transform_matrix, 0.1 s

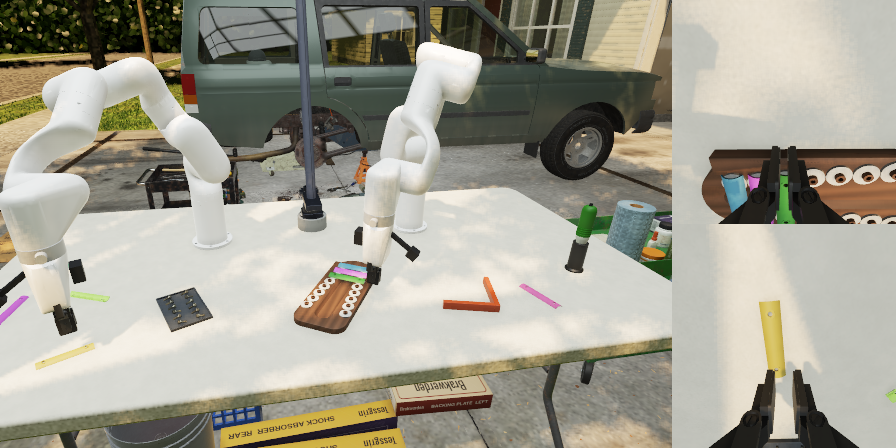R 534 -569 837, 0 1 -100, -92 -38 0, 16. L 419 110 806, -2 -3 -100, 85 -53 0, 7. Camera 1308 -144 1360, -90 16 -41, 17 99 0
right matrix: 0.380 -0.925 -0.003 0.534 -0.925 -0.380 0.005 -0.569 -0.006 0.001 -1.000 0.837; gripper: 0.016
left matrix: 0.533 0.846 -0.021 0.419 0.845 -0.534 -0.031 0.110 -0.037 -0.001 -0.999 0.806; gripper: 0.007

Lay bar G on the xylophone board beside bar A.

right matrix: 0.428 -0.904 -0.004 0.557 -0.904 -0.428 0.001 -0.595 -0.002 0.003 -1.000 0.822
left matrix: 0.533 0.846 -0.022 0.419 0.845 -0.534 -0.032 0.110 -0.038 -0.001 -0.999 0.806; gripper: 0.008
